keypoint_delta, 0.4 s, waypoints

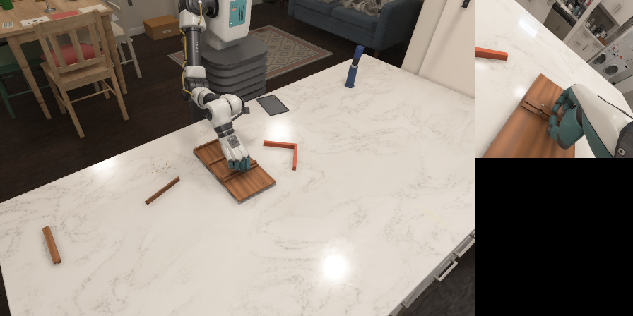R 4 802 827, 4 100 -5, 54 -7 -84, 0, tips 17 35 107, 19 55 108, 6 44 67, -10 42 59, -21 41 53. Base. Camera 832, -1 67 74, 100 1 0

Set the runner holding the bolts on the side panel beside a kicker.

R505503493492500512492502512t501503498i501497499m500500500r500500501l500500500 B500500500
